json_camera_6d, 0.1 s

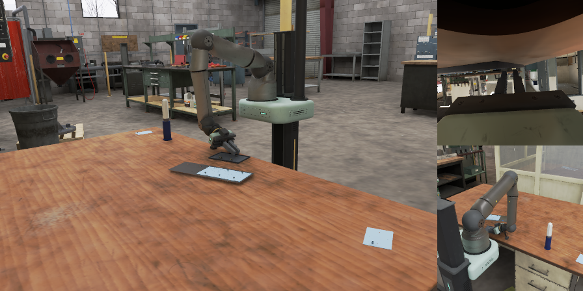R 70 25 1533, 56 56 -61, 80 -18 57, 13. Base. Camera 1209, -3 -97 -26
{"arm": {"position": [0.070, 0.025, 1.533], "rotation": [-0.213, 0.806, 0.552, 0.798, -0.182, 0.574], "gripper": 0.013}, "base": [0.000, 0.000, 0.000]}

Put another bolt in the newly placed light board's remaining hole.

{"arm": {"position": [0.068, 0.030, 1.533], "rotation": [-0.215, 0.807, 0.550, 0.795, -0.183, 0.579], "gripper": 0.013}, "base": [0.000, 0.000, 0.000]}
